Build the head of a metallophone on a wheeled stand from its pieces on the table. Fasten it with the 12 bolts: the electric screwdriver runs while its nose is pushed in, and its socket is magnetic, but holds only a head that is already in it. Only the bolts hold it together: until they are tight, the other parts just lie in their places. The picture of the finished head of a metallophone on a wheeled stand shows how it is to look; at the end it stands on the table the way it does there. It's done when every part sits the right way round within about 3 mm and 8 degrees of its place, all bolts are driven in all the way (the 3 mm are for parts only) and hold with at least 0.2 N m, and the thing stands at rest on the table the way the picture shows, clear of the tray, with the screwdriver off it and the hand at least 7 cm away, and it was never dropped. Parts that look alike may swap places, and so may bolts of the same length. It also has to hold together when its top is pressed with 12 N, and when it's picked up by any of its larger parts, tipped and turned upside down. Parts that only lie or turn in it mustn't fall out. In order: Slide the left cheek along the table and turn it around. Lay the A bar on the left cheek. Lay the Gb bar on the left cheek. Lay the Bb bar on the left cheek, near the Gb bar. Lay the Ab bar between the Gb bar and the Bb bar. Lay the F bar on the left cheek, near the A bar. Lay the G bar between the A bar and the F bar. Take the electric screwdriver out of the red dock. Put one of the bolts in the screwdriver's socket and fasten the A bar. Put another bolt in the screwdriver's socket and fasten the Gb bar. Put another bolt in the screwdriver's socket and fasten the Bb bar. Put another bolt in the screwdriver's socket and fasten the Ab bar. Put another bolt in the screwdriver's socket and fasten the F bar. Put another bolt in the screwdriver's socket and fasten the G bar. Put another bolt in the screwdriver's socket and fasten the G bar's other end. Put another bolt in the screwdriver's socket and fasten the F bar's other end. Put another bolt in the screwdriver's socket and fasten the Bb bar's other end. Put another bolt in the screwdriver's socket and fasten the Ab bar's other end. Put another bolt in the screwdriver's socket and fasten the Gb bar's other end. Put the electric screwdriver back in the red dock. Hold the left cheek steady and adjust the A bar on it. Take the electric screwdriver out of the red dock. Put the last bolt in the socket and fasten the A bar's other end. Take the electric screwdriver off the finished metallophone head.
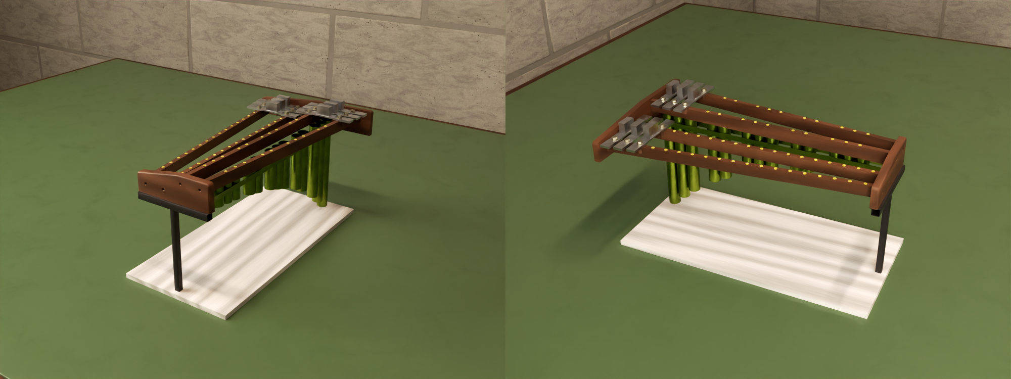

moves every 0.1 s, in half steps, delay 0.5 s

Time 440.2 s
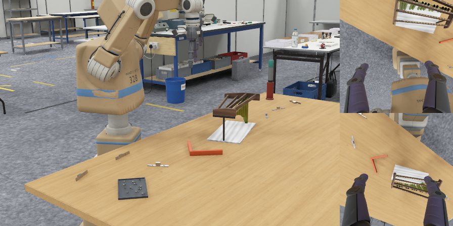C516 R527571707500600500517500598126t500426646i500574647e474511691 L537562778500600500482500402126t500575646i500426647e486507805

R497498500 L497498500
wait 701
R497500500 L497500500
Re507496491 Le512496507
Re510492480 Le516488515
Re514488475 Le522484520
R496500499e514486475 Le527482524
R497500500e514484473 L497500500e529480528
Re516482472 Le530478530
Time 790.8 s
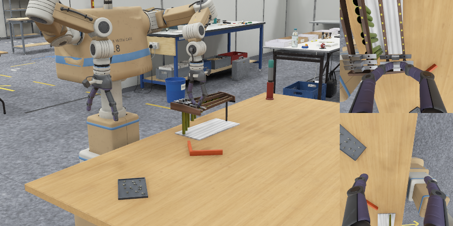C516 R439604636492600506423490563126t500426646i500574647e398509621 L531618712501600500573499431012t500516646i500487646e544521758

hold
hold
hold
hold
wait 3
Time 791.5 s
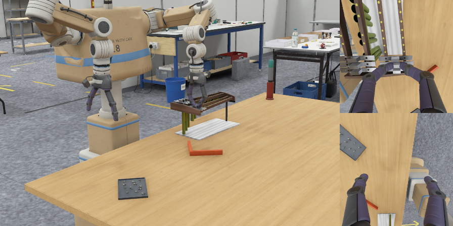C516 R439604636492600506423490563126t500426646i500574647e398509621 L531619712501600499573499431009t500514645i500488646e544522758

hold
hold
Li500512496
hold
hold
Li500512495
hold
hold
hold
hold
hold
hold
L499498504
hold
L499498504
L499498504
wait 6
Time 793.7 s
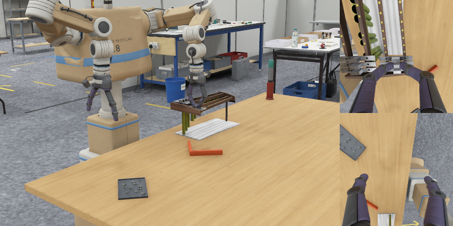C516 R439604636492600506423490563126t500426646i500574647e398509621 L531619712501600499573499431009t500514645i500488646e544522758

hold
hold
hold
hold
hold
hold
hold
hold
hold
hold
hold
hold
hold
hold
hold
L498498503
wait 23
Lt500494498i500508497
Lt500498499i500503499
Lt500501500i500499500
Lt500503500i500497500
Lt500504500i500496500
hold
Lt500501500
Lt500499500i500498500
hold
Li500498500
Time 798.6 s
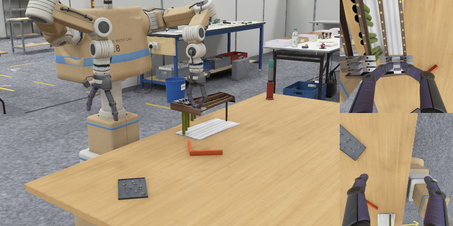C516 R439604636492600506423490563126t500426646i500574647e398509621 L531619712501600499573499431014t500517645i500486646e544522758

L499492504t500502500i500496500
L499468504i500496501
L500446503t500503501
L500442503
L500448503
L500468503e492476501
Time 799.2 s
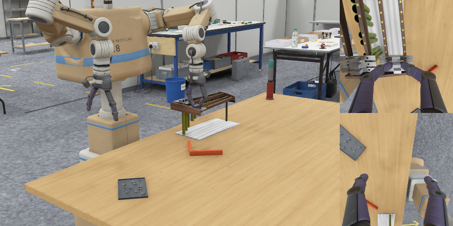C516 R439604636492600506423490563126t500426646i500574647e398509621 L531619712501600500573499431018t500518645i500483646e544522758

L500488503
hold
hold
hold
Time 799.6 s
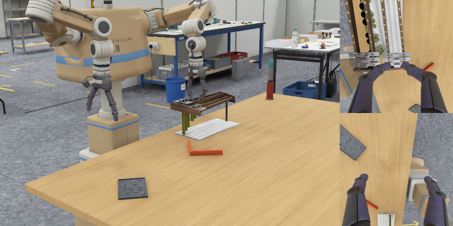C516 R439604636492600506423490563126t500426646i500574647e398509621 L531609712501600499573499431024t500521646i500480647e543515761

hold
hold
hold
hold
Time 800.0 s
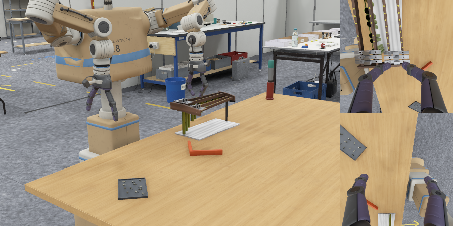C516 R439604636492600506423490563126t500426646i500574647e398509621 L531607712501600499573499431025t500521646i500480647e543513761

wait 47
B500502500
B500508500
B500514500
B500521500
B500527500
B500534500
B500540500
B500546500
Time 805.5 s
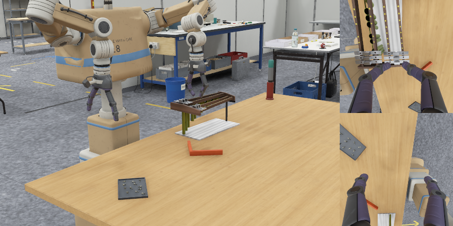C516 R441605638493600506423490564126t500426646i500574647e401509623 L533607714501600500573499431025t500521646i500480647e545513763

B500551500
B500555500
B500560500
B500563500
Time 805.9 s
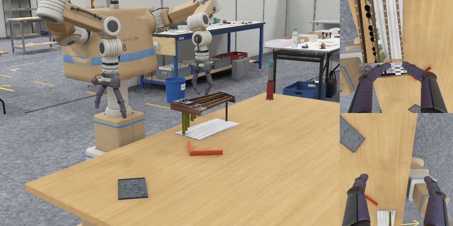C516 R448604647493600506423490563126t500426646i500574647e409509633 L540607723501600500573499431025t500521646i500480647e554513774

B500567500
B500570501
B500573501
B500575500
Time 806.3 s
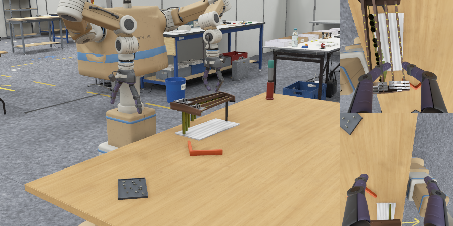C516 R463604664492600506423490563126t500426646i500574647e424509651 L555607740501600499573499431025t500521646i500480647e568513791

B500574500
B500577500
B500576500
B500575500
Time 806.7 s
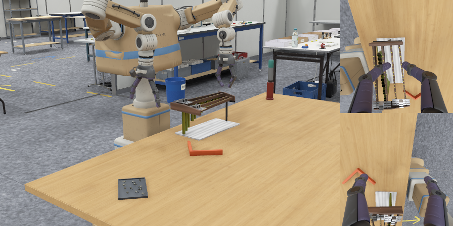C516 R481605686493600507423490563126t500426646i500574647e443509674 L573607762501600500573499431025t500521646i500480647e588513814

B500572500
B500571500
B500568500
B500565500
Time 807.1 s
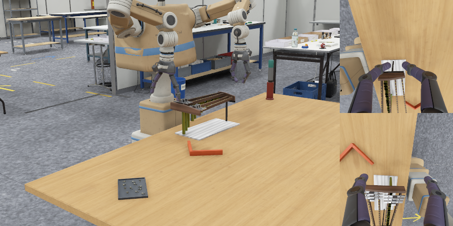C516 R502604710493600506423490563126t500426646i500574647e464509698 L593607786501600500573499431025t500521646i500480647e608513838

B500563500
B500557500
B500553500
B500549501
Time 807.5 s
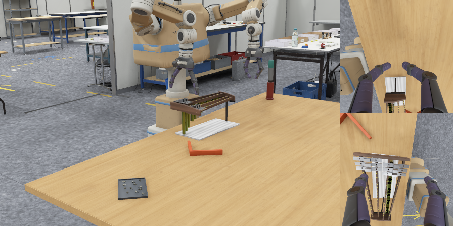C516 R522604734492600506423490563126t500426646i500574647e483509721 L613607810501600499573499431025t500521646i500480647e627513861

B500543501
B500537500
B500531500
B500524500
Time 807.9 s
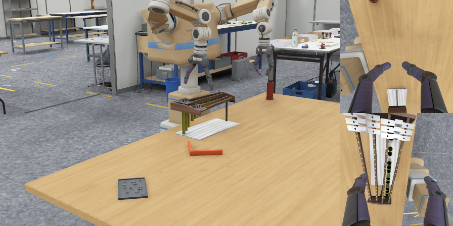C516 R538604754492600506423490563126t500426646i500574647e499509740 L630607830501600499573499431025t500521646i500480647e643513880

B500518500
B500512500
hold
hold
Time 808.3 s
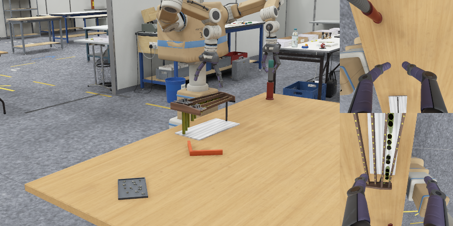C516 R550604767492600506423490563126t500426646i500574647e510509752 L641607843501600499573499432025t500521646i500480647e654513892

hold
hold
hold
hold
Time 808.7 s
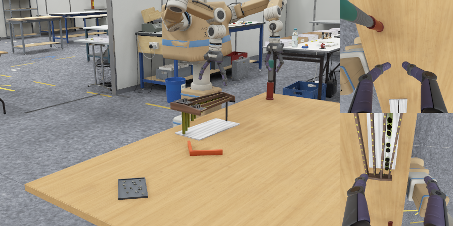C516 R554604772492600506423490563126t500426646i500574647e513509756 L646607848501600499573499432025t500521646i500480647e657513897

hold
hold
hold
hold
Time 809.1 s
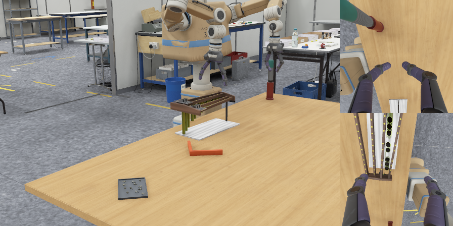C516 R554604772492600506423490563126t500426646i500574647e513509756 L645607848501600500573499432025t500521646i500480647e657513897

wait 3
Lt500505501i500495501
Lt500518504i500481504
Lt500535504i500465503
Lt500545499i500459500
Lt500535496i500463496
hold
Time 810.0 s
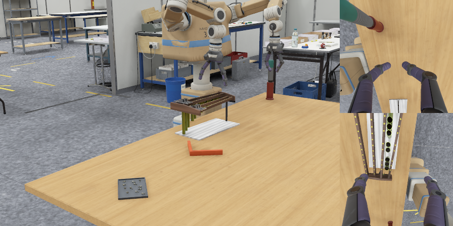C516 R554604772492600506423490563126t500426646i500574647e513509756 L645607848501600499573499432025t500521646i500480647e657513896

Lt500508497i500488497
hold
hold
hold
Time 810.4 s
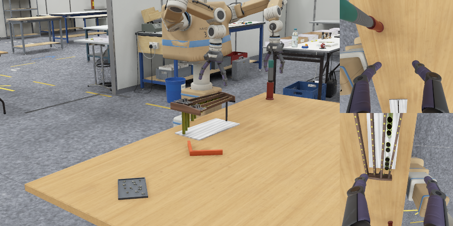C516 R554604772492600506423490563126t500426646i500574647e513509756 L645607848501600499573499432101t500561650i500443650e657513896

hold
Lt500500501
L499498504t500496501i500504500
L501490518500484500500t500487500i500512500
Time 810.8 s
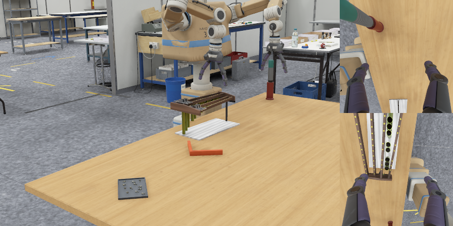C516 R554604772492600506423490563126t500426646i500574647e513509756 L645607848501600499573499432126t500574646i500427647e657513896

L503480538500464500500t500488500i500512500
L505470559500446500500t500490499i500511499
L503464571500434500500t500493500i500511500
L504458576500424500500t500494500i500511500e513466568
L504456576502420501500t500495500i500512500
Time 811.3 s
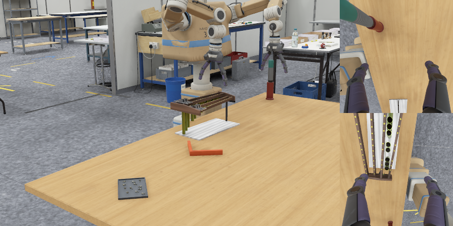C516 R554604772492600506423490563126t500426646i500574647e513509756 L645607848501600500573499432126t500573646i500429647e657513898

L502458575502422501500t500494500i500512498e505472572
L503460578502424501500t500493500i500512494e500468576
L502468570502436501500t500492500i500511490e494470566
L502474557502446501500t500492499i500505493
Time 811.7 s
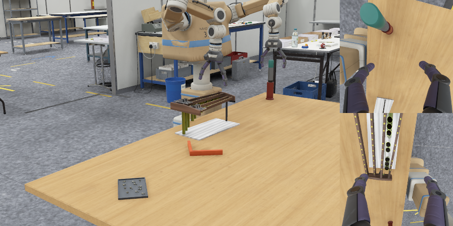C516 R554604772492600506423490563126t500426646i500574647e513509756 L647599862502600499597498475095t500558646i500446647e662509911

L500482536502466501500t500492496i500503495
L500490513502488501500t500492493
Lt500493492i500500499
Lt500496500i500505498
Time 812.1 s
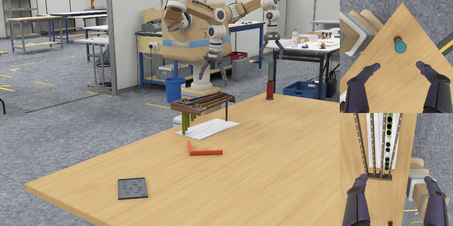C516 R554604772492600506423490563126t500426646i500574647e513509756 L648592876502600499597499522075t500551646i500459643e662502927

Lt500496502i500509497
Lt500493502i500512496
Lt500493499i500509498
Lt500504499i500493502
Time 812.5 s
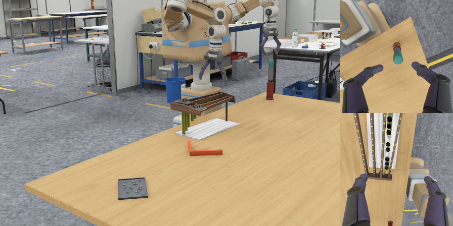C516 R554604772492600506423490563126t500426646i500574647e513509756 L648589882501600500591499542060t500540641i500464637e661501931

Lt500505495
Li500490502
Lt500500496
hold
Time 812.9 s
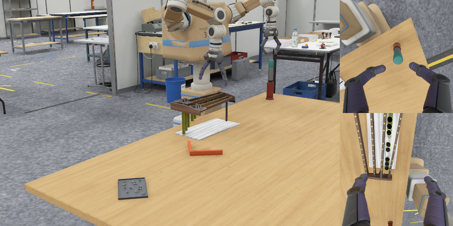C516 R554604772492600506423490563126t500426646i500574647e513509756 L648589882501600500591499542041t500532641i500474633e661501931

hold
hold
hold
hold
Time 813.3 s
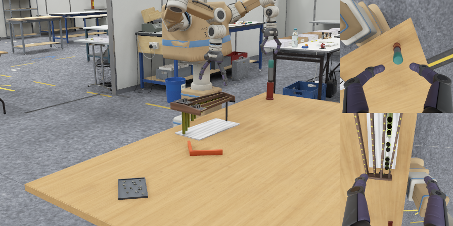C516 R554604772492600506423490563126t500426646i500574647e513509756 L648589882501600500591499542055t500537636i500465636e661501931

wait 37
Lt500500499i500501498
L502514501t500496494i500504495
L507540498t500497499i500504499
L508564499t500495499i500507499
L506582499t500494499i500510498
L502584501e518550473
L498578503t500496498i500507496
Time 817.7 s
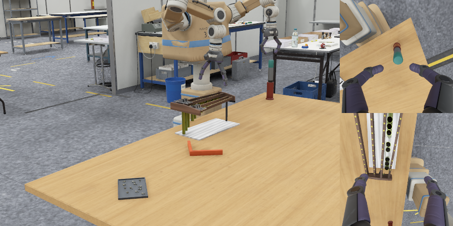C516 R554604772492600506423490563126t500426646i500574647e513509756 L648591882501600500591499542053t500535634i500466634e662502931

L496562502t500504499i500493499
L496546502t500505500
L499530502t500505499
L499522502
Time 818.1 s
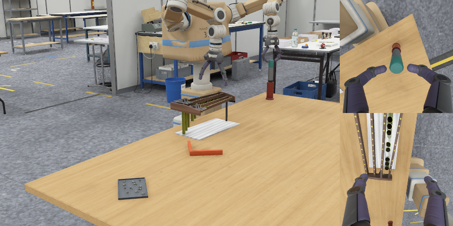C516 R554604772492600506423490563126t500426646i500574647e513509756 L650607881500600501591499542037t500529632i500475631e666512926

L500514503
hold
L499498502
hold
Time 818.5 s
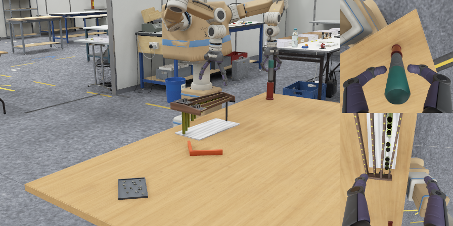C516 R554604772492600506423490563126t500426646i500574647e513509756 L650618881501600501591499542046t500532631i500470630e667519923

hold
L499498502
hold
hold
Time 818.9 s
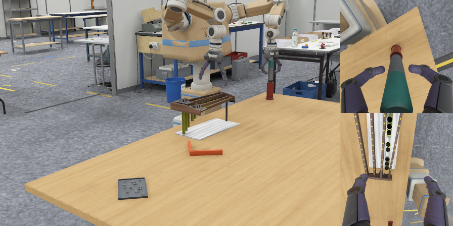C516 R554604772492600506423490563126t500426646i500574647e513509756 L650620881501600500591499542048t500533630i500469630e668521923

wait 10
L498502503
L498504503
L498504503
L499502502
L499504502
L498504503
L498504503
L499506502
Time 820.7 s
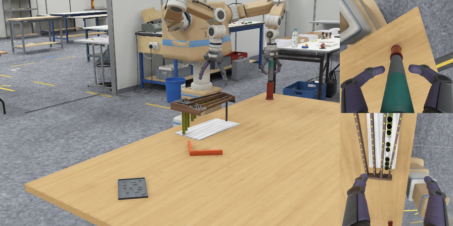C516 R554604772492600506423490563126t500426646i500574647e513509756 L650621881501600500591499542048t500533630i500469630e668521922

L499498502
hold
hold
hold
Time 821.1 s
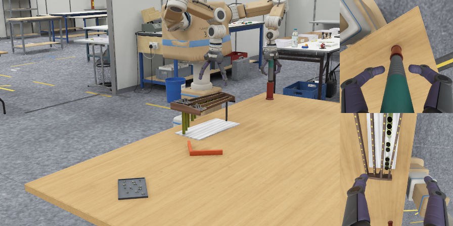C516 R554604772492600506423490563126t500426646i500574647e513509756 L650622881501600500591499542048t500533630i500469630e668522922

hold
hold
hold
hold
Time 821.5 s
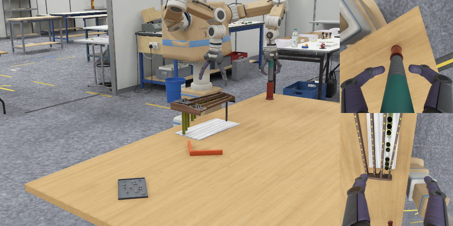C516 R554604772492600506423490563126t500426646i500574647e513509756 L650621881501600500591499542048t500533630i500469630e668522922

Lt500495500i500505500
L500500503
L500500503500498500500
Lt500494500i500505500
L499500502i500505500
hold
Lt500498500i500505500
Lt500498500i500504500
